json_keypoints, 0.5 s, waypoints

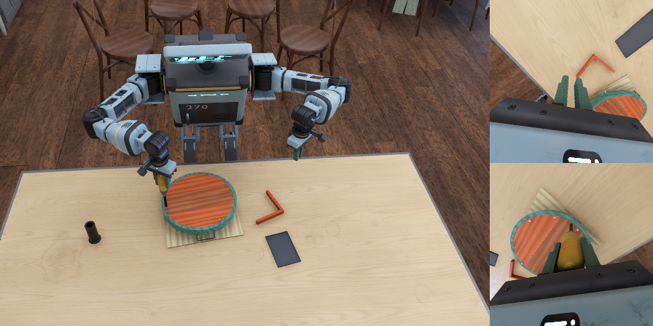R 536 -192 218, 1 0 -100, -50 -87 0, 35. L 462 340 256, 0 0 -100, 71 -71 0, 13. Base. Camera 1692 -21 1495, -69 8 -71, 10 100 3
{"right": {"points": [534.9, -191.7, 338.4, 549.4, -168.3, 218.4, 522.1, -215.8, 218.4]}, "left": {"points": [461.8, 339.3, 375.7, 473.3, 328.0, 255.6, 449.9, 351.3, 255.7]}, "base": [0.0, 0.0, 0.000]}

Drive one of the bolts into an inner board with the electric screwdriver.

{"right": {"points": [535.2, -191.5, 328.1, 545.9, -174.4, 208.1, 525.7, -209.5, 208.1]}, "left": {"points": [461.9, 339.1, 375.9, 473.4, 327.8, 255.8, 450.1, 351.1, 255.9]}}
